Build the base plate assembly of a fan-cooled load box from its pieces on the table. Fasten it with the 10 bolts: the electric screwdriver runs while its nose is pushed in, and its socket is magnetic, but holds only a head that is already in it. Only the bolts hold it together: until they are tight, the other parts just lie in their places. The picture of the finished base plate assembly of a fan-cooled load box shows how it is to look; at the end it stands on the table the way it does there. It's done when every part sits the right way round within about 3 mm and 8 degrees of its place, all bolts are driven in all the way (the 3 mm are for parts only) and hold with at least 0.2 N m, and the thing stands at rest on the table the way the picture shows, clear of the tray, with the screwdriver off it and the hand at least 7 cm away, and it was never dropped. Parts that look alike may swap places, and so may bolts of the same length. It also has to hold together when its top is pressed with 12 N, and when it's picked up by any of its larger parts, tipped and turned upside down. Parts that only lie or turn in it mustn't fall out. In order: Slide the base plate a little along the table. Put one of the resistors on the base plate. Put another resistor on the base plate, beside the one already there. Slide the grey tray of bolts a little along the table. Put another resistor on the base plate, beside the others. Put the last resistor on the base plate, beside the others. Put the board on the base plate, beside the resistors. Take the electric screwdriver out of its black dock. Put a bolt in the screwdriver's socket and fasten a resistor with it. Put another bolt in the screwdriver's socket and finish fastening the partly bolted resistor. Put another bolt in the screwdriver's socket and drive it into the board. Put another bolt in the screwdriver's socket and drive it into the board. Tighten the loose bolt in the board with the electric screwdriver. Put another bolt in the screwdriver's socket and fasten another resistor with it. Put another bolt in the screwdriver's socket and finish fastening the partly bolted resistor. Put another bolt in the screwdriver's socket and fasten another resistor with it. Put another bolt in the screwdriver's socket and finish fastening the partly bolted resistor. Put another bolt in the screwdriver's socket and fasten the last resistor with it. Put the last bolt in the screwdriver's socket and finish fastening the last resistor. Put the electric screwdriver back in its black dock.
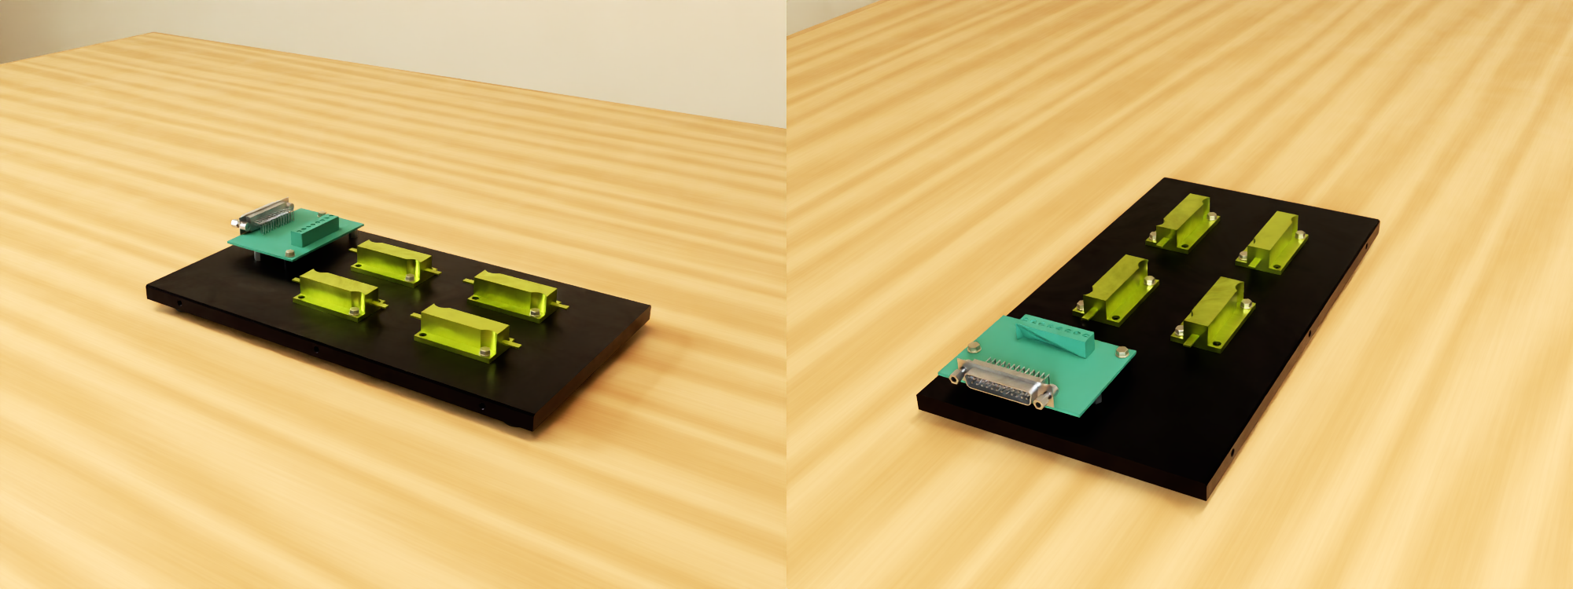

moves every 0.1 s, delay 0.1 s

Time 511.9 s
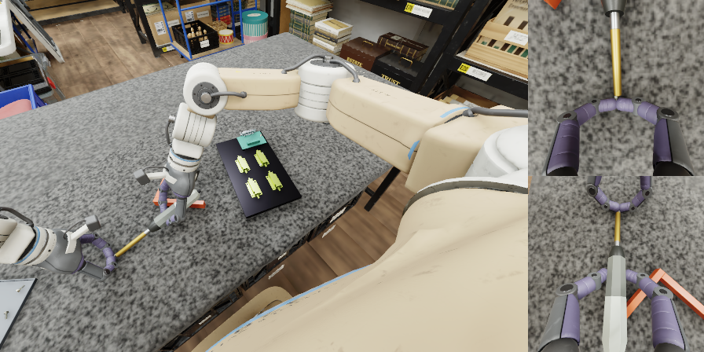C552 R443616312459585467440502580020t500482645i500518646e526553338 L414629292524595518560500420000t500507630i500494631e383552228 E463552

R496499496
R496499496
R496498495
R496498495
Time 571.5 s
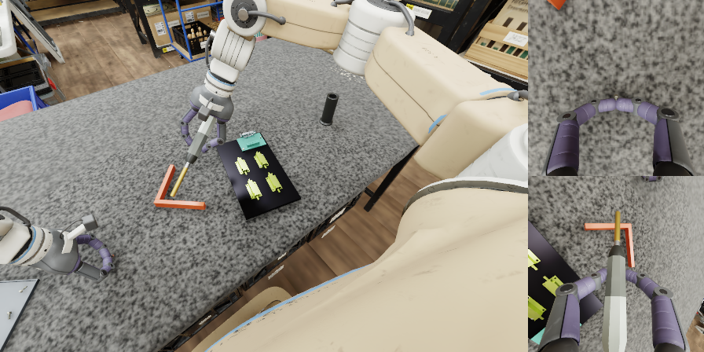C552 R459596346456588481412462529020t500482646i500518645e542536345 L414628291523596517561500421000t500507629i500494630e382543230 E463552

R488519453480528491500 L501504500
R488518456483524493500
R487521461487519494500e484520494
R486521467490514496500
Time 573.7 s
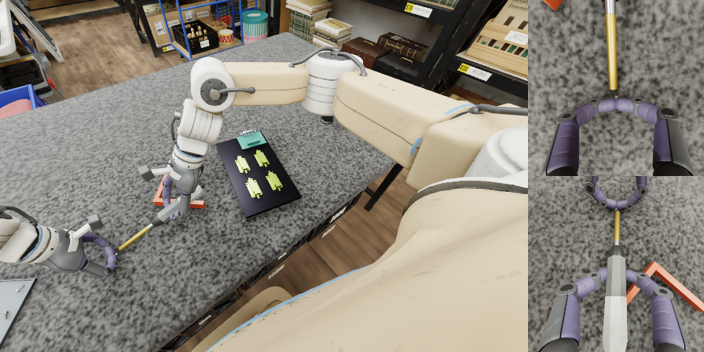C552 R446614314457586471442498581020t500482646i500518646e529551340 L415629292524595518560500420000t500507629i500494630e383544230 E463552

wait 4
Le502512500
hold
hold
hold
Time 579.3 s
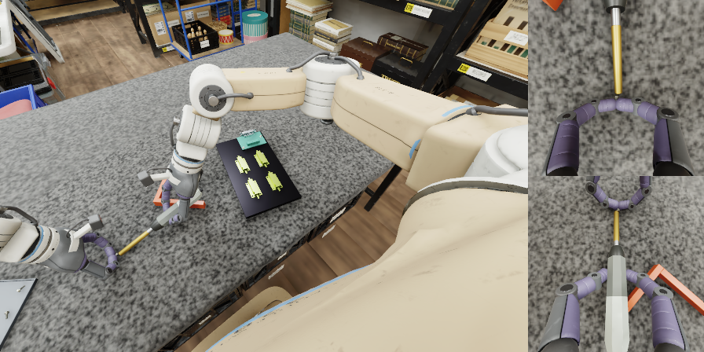C552 R445616313457586471442498581020t500482645i500519646e528553339 L415629292524595518560500420000t500507629i500494630e383547230 E463552

R498498497
R497498497
R496498496 L501500499t500494497i500512491
R496498495 Lt500496499i500509494
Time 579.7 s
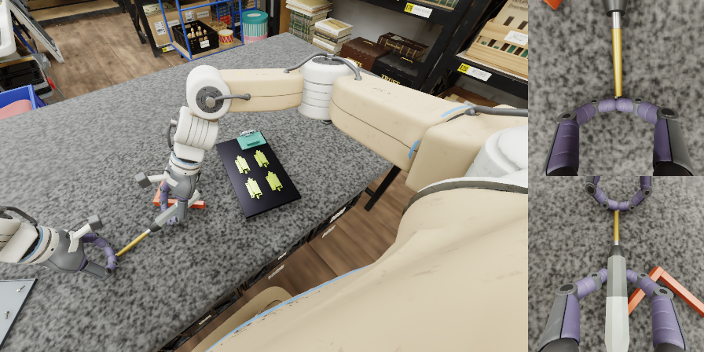C552 R444617312457586471442498581020t500483645i500519646e527553339 L415629292524595518560500420000t500507629i500494630e383547230 E463552

R496498495 Lt500499500i500505496
R496498495 Li500506496
R495498495 Lt500498499i500507495
R495499495
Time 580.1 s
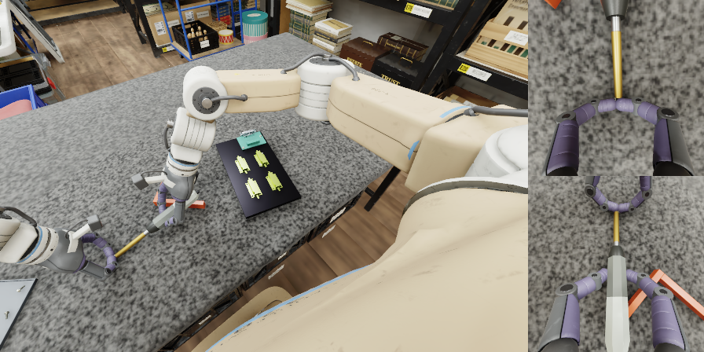C552 R443617311457586471442498581020t500483645i500519646e526553338 L414629292524595518560500420000t500507629i500494630e383547230 E463552

R495499495 Lt500497499i500508495
R496499494 L503500500t500496499i500509495
R497498495 Lt500498500i500506496
hold
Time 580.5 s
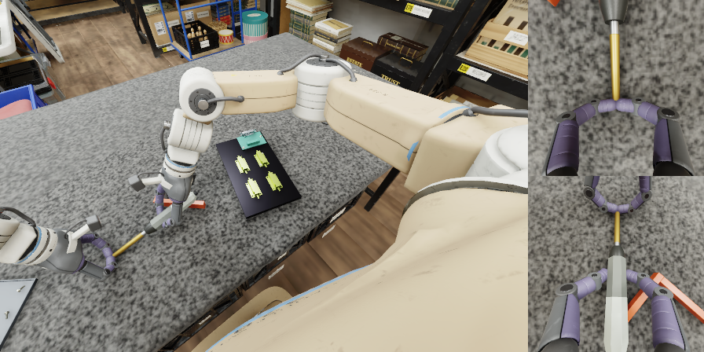C552 R441617311457586472442498582020t500483645i500519646e525553338 L414629292524596518560500420000t500507629i500494629e383547229 E463552

Lt500499500i500505497
Lt500499501
R499498497
R502498499 Li500505498
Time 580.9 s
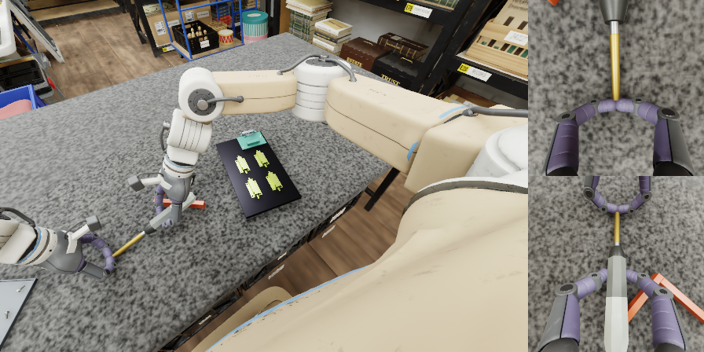C552 R441617311457586472442498582020t500483645i500519646e525553338 L414629292523596518560500420000t500507629i500494629e383547229 E463552

R504498500
R505498501
R504498501
Lt500499500
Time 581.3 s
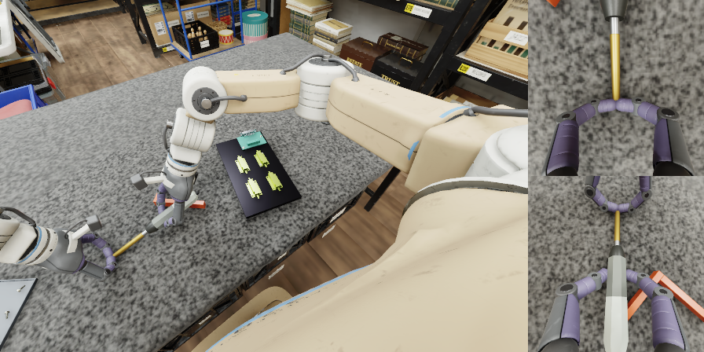C552 R443617311457586471442498581020t500483645i500519646e526553339 L414629292524595518560500420000t500507629i500494630e383547230 E463552

hold
hold
hold
hold
hold
hold
hold
hold
hold
hold
hold
hold
hold
hold
Ri500454470
hold
hold
hold
hold
hold
Rt500533482
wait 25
Li500504498
Lt500499500i500502499
L502499499t500501500i500499500
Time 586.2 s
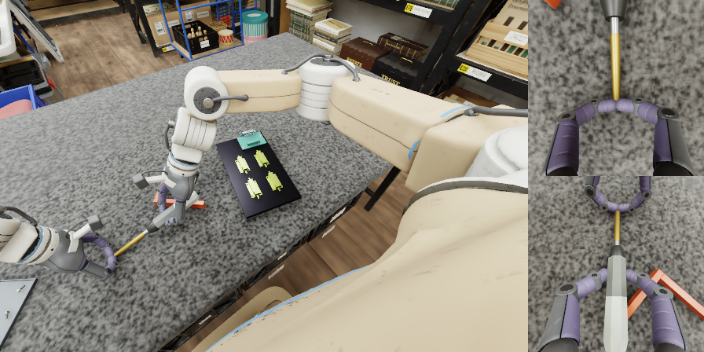C552 R443617312457586471442498581020t500482645i500519646e527553339 L415629292524595518560500420000t500507629i500494630e383547230 E463552

R502497500 L501496499t500503500i500497500
R503496500 L499492498t500501500i500499500
R505493502 L496488496501504501500t500502500i500498500
R508489504 L495486494502509502500t500503500i500497500
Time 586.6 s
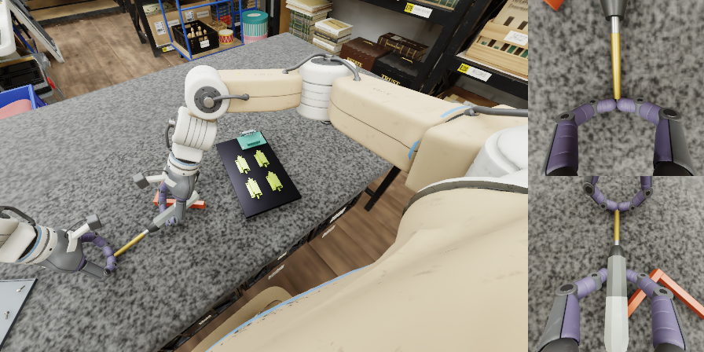C552 R443616312457586471442498581020t500482645i500519646e527553339 L414628292524595518560500420000t500509629i500492630e383547229 E463552

R510482507500499500500 L492486492503516504500t500504501i500495501
R512476510501498501500 L490488491504523505500
R514472517504494502500 L488491490505531507500t500503501i500496501
R515471524507489503500 L486494488506539509500t500502500
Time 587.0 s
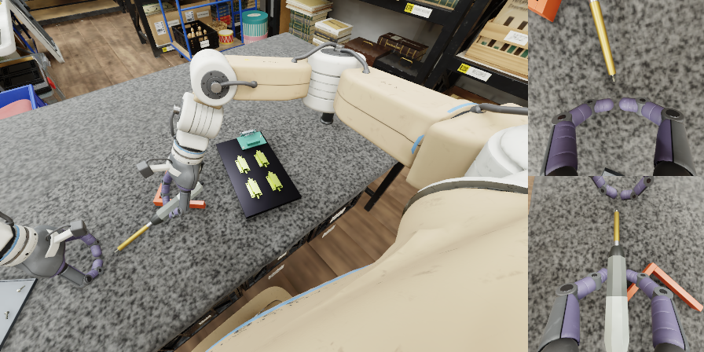C552 R447610315457585471441497581020t500482645i500519646e531549341 L411623289523596517540507409008t500513630i500488630e380542227 E463552

R515470531512483505500 L485496488507545510500
R514472536516477507500 L486497489506547510500e499485499
R512473540520471509500e513468504 L486497488506548510500
R510475541523467511500 L486496487505549510500
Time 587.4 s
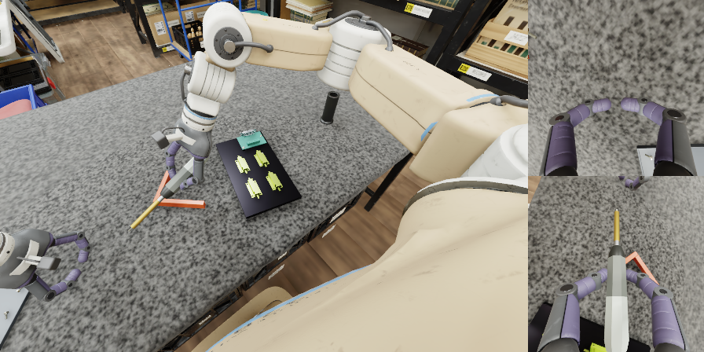C552 R453597327457587475424480562020t500482645i500519646e537539344 L405620285519597514478518404012t500515630i500486631e379536224 E463552

R509475540525465512500 L485495488505549510500
R510480537526463512500e512480500 L485499488504549509500
R511481532526463512500 L485499488503549508500
R512481527526463512500 L486498488503550508500
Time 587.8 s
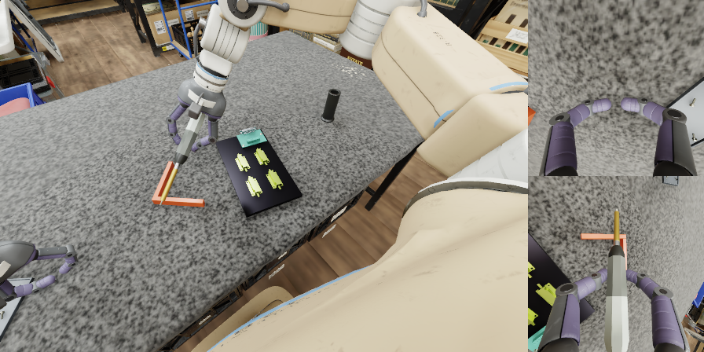C552 R457588344453587483412454508020t500482645i500519646e544527345 L399619279513599509419516444012t500515630i500486631e378530222 E463552

R516483522526463512500 L486498487503550508500
R518480519526463513500i500454469 L485497488502550507500
R521481515527463513500 L484497488501550507500
R524483511526463512500 L485497488501549506500e502487500
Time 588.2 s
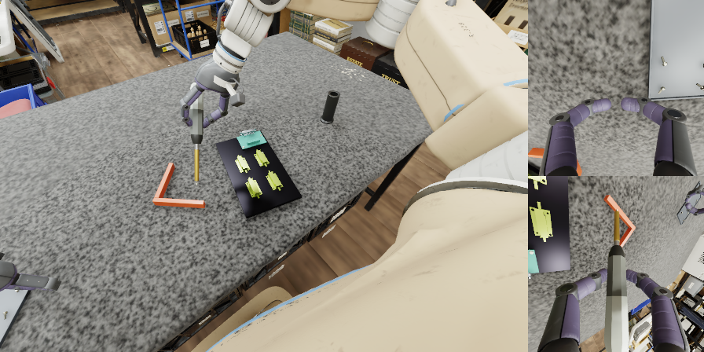C552 R463582355445583488434449445020t500482645i500519646e554524345 L392620274508600506401507514012t500515630i500486631e378526221 E463552

R529485509526463512500 L485497488501549505500
R532487507525464512500 L485498488500550505500e500497498
R532493504523467510500 L485499488499549505500e497505496
R528498503520471509500 L485499488499548504500
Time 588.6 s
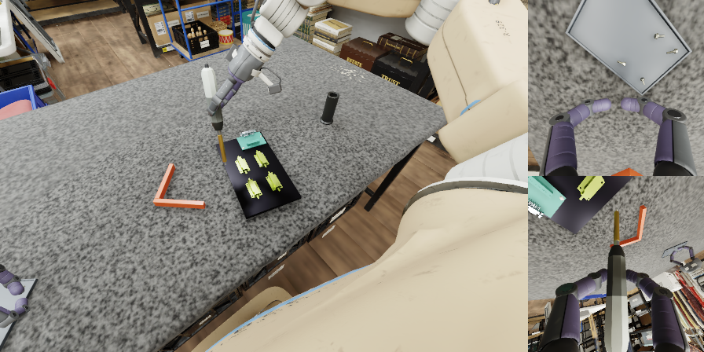C552 R475576360437577487484471406020t500482645i500519646e569523344 L385620269503600503436500577012t500515630i500486631e378523219 E463552

R524503502516476508500 L485500488499547503500e498502496
R518509501512483505500 L487502489499541502500
R511510500507490503500 L490502492499533502500
R505510499503495501500 L492502494499525502500e499504500
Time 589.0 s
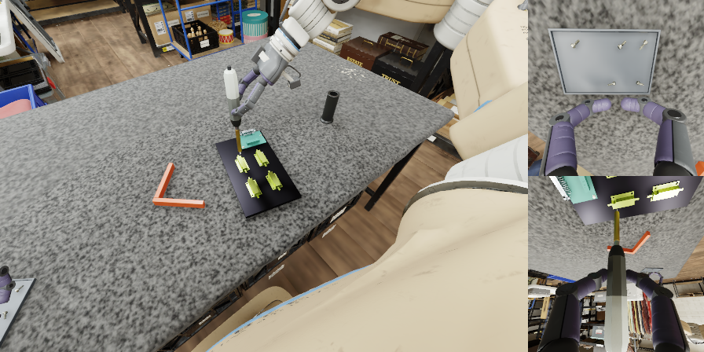C552 R485578361434573483520495402020t500482645i500519646e578525341 L378620264500600501497499600012t500515630i500486631e377523216 E463552

R502508499 L495502495499516501500
R501504499 L498502497500507500500e498508500
R500501499 L500501498500503500500
hold
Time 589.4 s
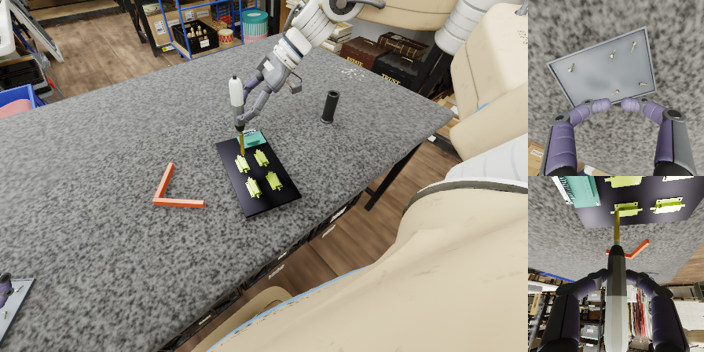C552 R487582361434573482525498403020t500482645i500519646e579527341 L375622263498600500523500597012t500515630i500486631e376525215 E463552

hold
L500499499
hold
hold
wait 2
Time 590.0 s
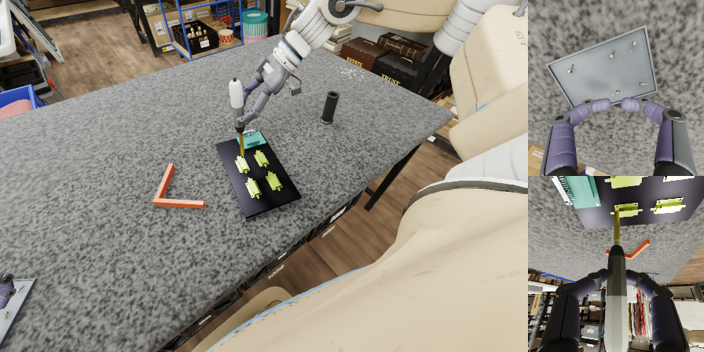C552 R486583362434573482524498403020t500482645i500519646e579527342 L375622263498600500524500597012t500515630i500486631e376526216 E463552

hold
hold
hold
hold
Rt500532482
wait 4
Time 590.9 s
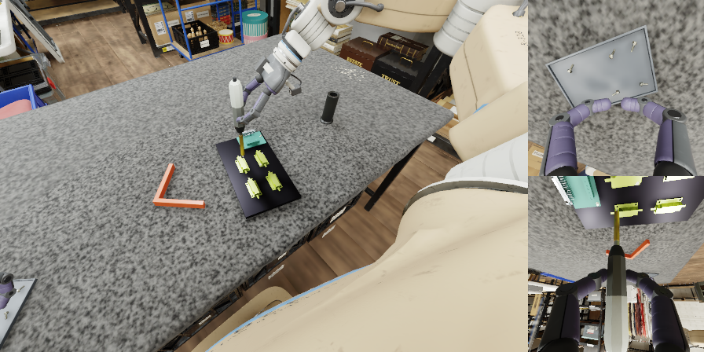C552 R486583362434573482524498403020t500482645i500519646e579527342 L375622263498600500524500597012t500515630i500486631e376526216 E463552

hold
hold
hold
hold
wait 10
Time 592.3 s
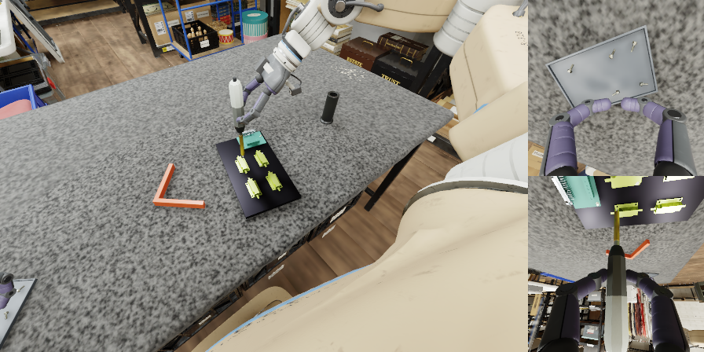C552 R486583362434573482524498403020t500482645i500519646e579527342 L375622263498600500524500597012t500515630i500486631e376526216 E463552

hold
hold
hold
hold
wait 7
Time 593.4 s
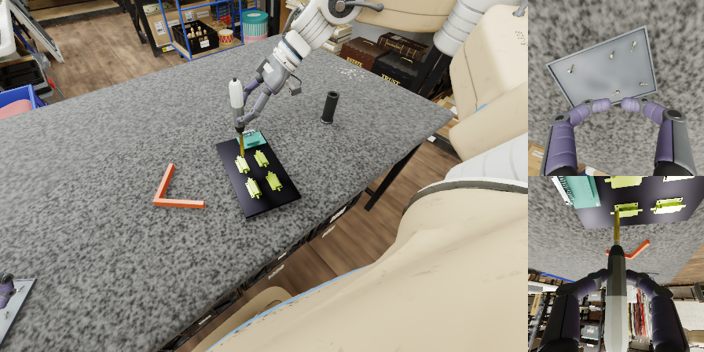C552 R486583362434573482524498403020t500482645i500519646e579527342 L375622263498600500524500597012t500515630i500486631e376526216 E463552

hold
hold
hold
hold
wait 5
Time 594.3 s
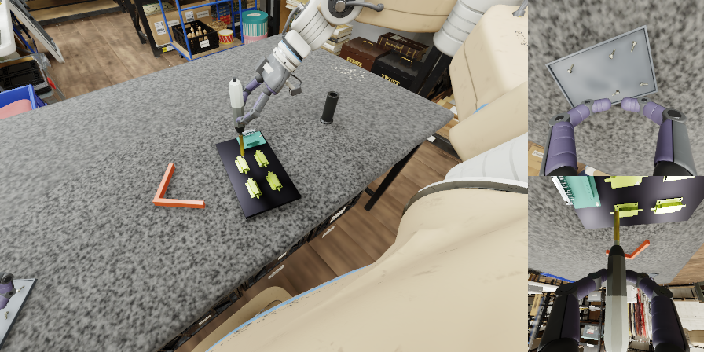C552 R486583362434573482524498403020t500482645i500519646e579527342 L375622263498600500524500597012t500515630i500486631e376526216 E463552

hold
hold
hold
hold
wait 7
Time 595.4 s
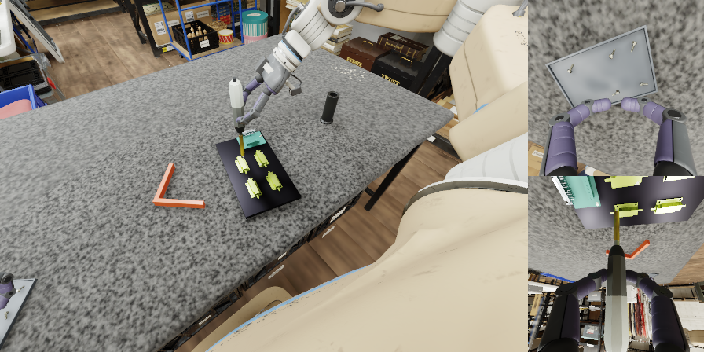C552 R486583362434573482524498403020t500482645i500519646e579527342 L375622263498600500524500597012t500515630i500486631e376526216 E463552

hold
hold
hold
hold
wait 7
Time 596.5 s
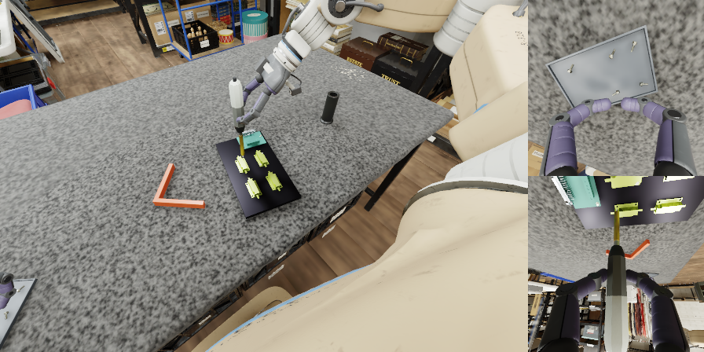C552 R486583362434573482524498403020t500482645i500519646e579527342 L375622263498600500524500597012t500515630i500486631e376526216 E463552

Rt500532483
hold
Ri500454468
hold
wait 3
